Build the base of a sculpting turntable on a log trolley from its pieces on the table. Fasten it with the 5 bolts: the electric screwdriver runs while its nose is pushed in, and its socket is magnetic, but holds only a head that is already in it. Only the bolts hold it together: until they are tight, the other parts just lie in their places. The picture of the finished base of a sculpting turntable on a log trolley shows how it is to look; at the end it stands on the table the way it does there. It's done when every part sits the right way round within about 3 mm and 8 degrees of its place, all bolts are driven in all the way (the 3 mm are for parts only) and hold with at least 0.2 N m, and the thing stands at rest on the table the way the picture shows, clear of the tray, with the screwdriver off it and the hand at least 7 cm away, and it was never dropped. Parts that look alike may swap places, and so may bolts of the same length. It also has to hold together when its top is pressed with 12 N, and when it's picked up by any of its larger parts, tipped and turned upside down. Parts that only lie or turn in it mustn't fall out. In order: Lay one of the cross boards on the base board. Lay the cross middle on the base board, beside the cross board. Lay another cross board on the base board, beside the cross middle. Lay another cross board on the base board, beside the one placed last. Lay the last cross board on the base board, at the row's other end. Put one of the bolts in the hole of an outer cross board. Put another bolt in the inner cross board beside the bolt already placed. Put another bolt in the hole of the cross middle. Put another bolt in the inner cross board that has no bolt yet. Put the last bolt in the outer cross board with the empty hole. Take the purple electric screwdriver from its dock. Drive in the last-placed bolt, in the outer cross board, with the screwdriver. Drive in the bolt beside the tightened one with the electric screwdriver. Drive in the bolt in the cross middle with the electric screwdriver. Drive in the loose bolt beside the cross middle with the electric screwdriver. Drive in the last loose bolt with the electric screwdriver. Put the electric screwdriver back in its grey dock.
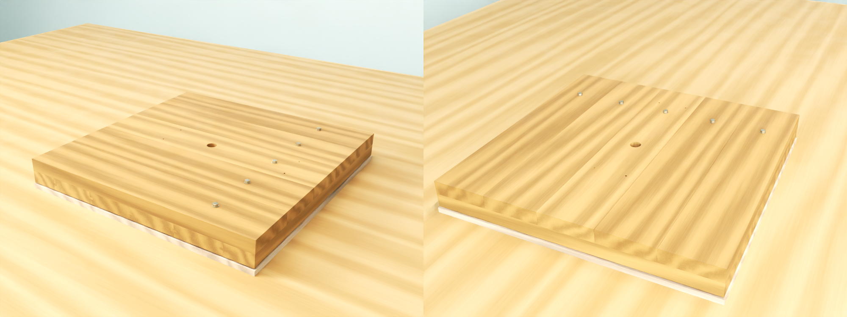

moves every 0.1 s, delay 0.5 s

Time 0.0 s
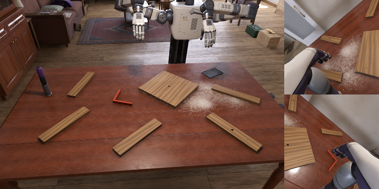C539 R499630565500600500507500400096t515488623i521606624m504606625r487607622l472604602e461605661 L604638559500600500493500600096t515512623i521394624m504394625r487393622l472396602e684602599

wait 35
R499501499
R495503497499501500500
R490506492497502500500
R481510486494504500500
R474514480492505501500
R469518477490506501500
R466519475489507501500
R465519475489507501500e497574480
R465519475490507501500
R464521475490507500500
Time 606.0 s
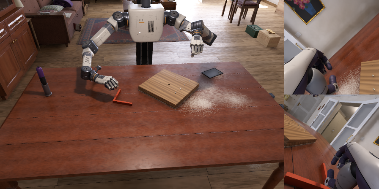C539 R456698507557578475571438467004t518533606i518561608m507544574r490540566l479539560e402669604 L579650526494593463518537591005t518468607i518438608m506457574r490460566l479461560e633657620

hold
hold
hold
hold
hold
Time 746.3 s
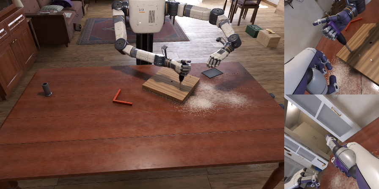C539 R580659520600499507507501400000t567594579i522547582m505545581r489541579l470551581e465660590 L613671529477596487582526552006t517468607i518438607m507456575r490460566l479461560e639617623

hold
hold
hold
hold
hold
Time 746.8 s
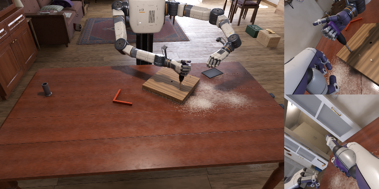C539 R580659520600499507507501400000t567594579i522547582m505545581r489541579l470551581e465660590 L613671529477596488582526552006t517468607i518438607m507456575r490460566l479461560e639617623

hold
hold
R499506500
hold
hold
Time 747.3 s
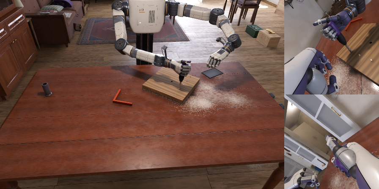C539 R580659519600499507507501400000t567594579i522547582m505545581r489541579l470551581e465661590 L613671529477596488582526552006t517468607i518438607m507456575r490460566l479461560e639617623

hold
hold
hold
hold
hold
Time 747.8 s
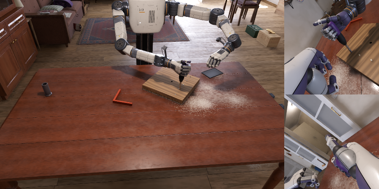C539 R580660519600499507507501400000t567594579i522547582m505545581r489541579l470551581e466661590 L613671529477596487582526552006t517468607i518438607m507456575r490460566l479461560e639617623

hold
R499506500
hold
hold
hold
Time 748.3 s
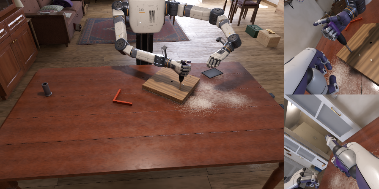C539 R580660519600499507507501400000t567594579i522547582m505545581r489541579l470551581e466661590 L613671529477596488582526552006t517468607i518438607m507456575r490460566l479461560e639617623

hold
hold
Ri500499496m500500495r500500496
hold
hold
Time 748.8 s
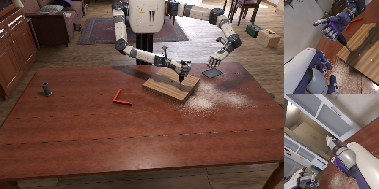C539 R580660519600499507507501400000t567594579i522547582m505545581r489541579l470551581e466661591 L613671529477596487582526552006t517468607i518438607m507456575r490460566l479461560e639617623

R499506500
hold
hold
hold
hold
hold
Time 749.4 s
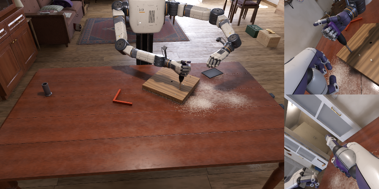C539 R580660519600499507507501400000t567594579i521546582m505544581r489540579l470551581e466662591 L613671529477596487582526552006t517468607i518438607m507456575r490460566l479461560e639617623

Re559549561
hold
Rr500500496
Rl500499499
R494510498 L500499501
R497506498e495501499
R498504496
R498501498e491499494
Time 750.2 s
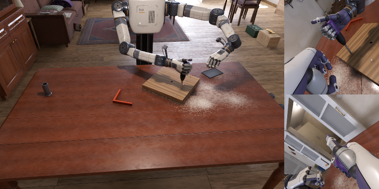C539 R582657521599497510509498400000t567594580i521546582m505544581r489540578l470551580e473668597 L613672528477596488582526552006t517468607i518438607m507456575r490460566l479461560e639617623

R499498499i501500495m500500495r500500496
R499497500e491498494
R499496499e492497493
R499494499i500499495e491496492
R500491500
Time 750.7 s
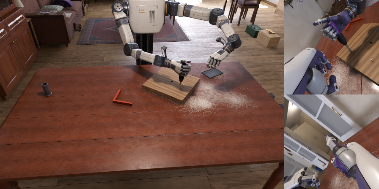C539 R580659519600498507507501400000t568594579i521546581m505544580r489539578l470551580e480673605 L613671529477596488582526552006t517468607i518438607m507456575r490460566l479461560e639617623

R500490501e494494493
R499493500
R499494499r500500495e493495493
R500495499
R500495499e495495493
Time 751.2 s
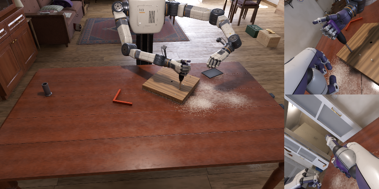C539 R579658519600497507507501400000t567595579i522546581m505543580r489539578l470551580e476672602 L613672528477596488582526552006t517468607i518438607m507456575r490460566l479461560e639617623

R500497500
R500498500
hold
hold
hold
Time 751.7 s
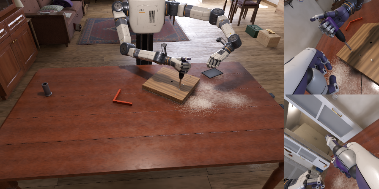C539 R579654520600497507507502400000t567595579i522546581m505543580r489539578l470550580e474670600 L613671529477596488581526552006t517468607i518438607m507456575r490460566l479461560e639617623

R500499500
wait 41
R501499501 L500501502
R503499505e500500501 L502504505500500501500
R507497511 L504508510499500502500
R513495518e506506508 L507514518498500503500
R517494524e510509512 L509519524497500504500
R518496524e511509513 L512522528496500506500
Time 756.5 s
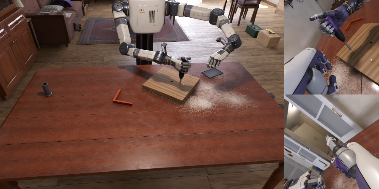C539 R579654520600498507507502400000t567595579i522546581m505543580r489539578l470550580e473670599 L613671529477596488582526552006t517468607i518438607m507456575r490460566l479461560e639617623

R515498520e511508513 L512523528496500506500
R509501513 L512524527496500505500
R505502508e502503504 L509521524497500505500
L506515518498500504500
R500500501 L503509511
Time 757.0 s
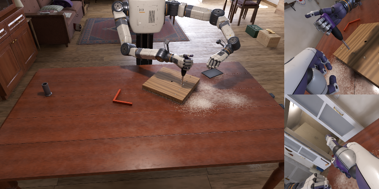C539 R585652527600498507507501400000t567595579i522546581m505543580r489539578l470550580e475672602 L616677536472595485580531551006t517468607i518438607m507456575r490460566l479461560e643619629

L501505505499500501500
hold
hold
hold
hold
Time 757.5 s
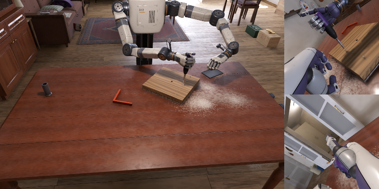C539 R588653532600497507507501400000t567595579i522546581m505543580r489539578l470550580e478674605 L620687547465591480577541549006t517468607i518438607m507456575r490460566l479461560e646624640

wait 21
R500502500499500500500
R500505500498500500500
R500509500
R500510500
R500511500
R500509500
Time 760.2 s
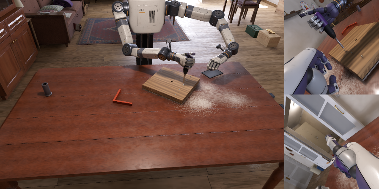C539 R588653532600497507507501400000t567595579i522546581m505543580r489539578l470550580e478674605 L620688548464591480577541549006t517468607i518438607m507456575r490460566l479461560e647625640

R500509500
hold
R499507499
hold
R499506500
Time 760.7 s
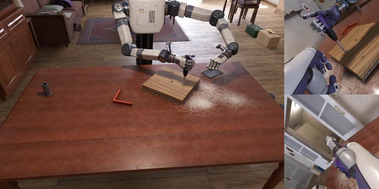C539 R588656532600497507507499400000t567595579i522546581m505543580r489539578l470550580e476674604 L620688548464591480577541549006t517468607i518438607m507456575r490460566l479461560e647625640

hold
R500507499
R500507499
hold
R499507500
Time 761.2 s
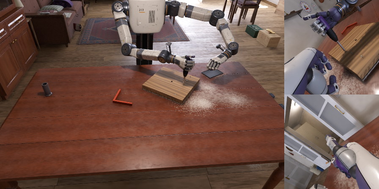C539 R589658532600498507507499400000t567594579i522546581m505543580r489539578l470550580e476674604 L620688548464591479577541549006t517468607i518438607m507456575r490460566l479461560e647625640

hold
hold
R499507499
hold
hold
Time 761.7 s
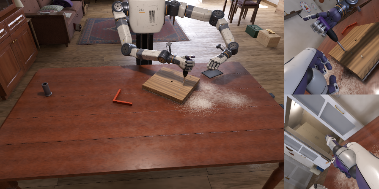C539 R589658532600498507507499400000t567594579i522546581m505543580r489539578l470550580e476674604 L620688548464591479577541549006t517468607i518438607m507456575r490460566l479461560e647625640

R500508500
hold
hold
R499507499
hold
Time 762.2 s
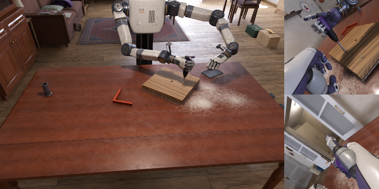C539 R588658532600498507507499400000t567594579i522546581m505543580r489539578l470550580e476674604 L620688548464591479577541549006t517468607i518438607m507456575r490460566l479461560e647625640

hold
hold
R499508500
hold
hold
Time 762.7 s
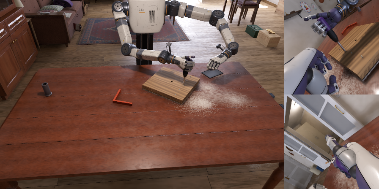C539 R589659532600498507507499400000t567594579i522546581m505543580r489539578l470550580e476674604 L620688548464591479577541549006t517468607i518438607m507456575r490460566l479461560e647625640

hold
hold
hold
hold
hold
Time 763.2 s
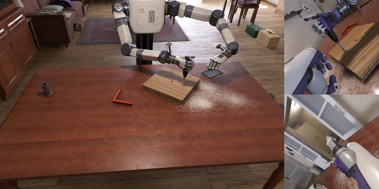C539 R589659532600498507507499400000t567594579i522546581m505543580r489539578l470550580e476674604 L620688548464591479577541549006t517468607i518438607m507456575r490460566l479461560e647625640

R499508499
hold
hold
hold
hold
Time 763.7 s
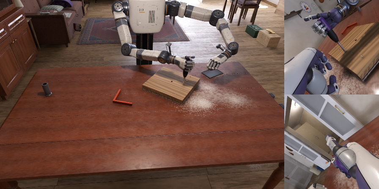C539 R589659532600498507507499400000t567594579i522546581m505543580r489539578l470550580e476674604 L620688548464591479577541549006t517468607i518438607m507456575r490460566l479461560e647625640

hold
hold
hold
hold
hold
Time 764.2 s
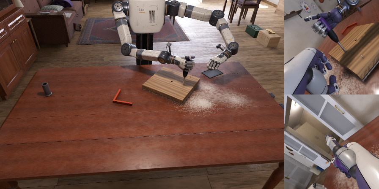C539 R589659532600498507507499400000t567594579i522546581m505543580r489539578l470550580e476674604 L620688548464591479577541549006t517468607i518438607m507456575r490460566l479461560e647625640

hold
R500508499
hold
hold
R499507499
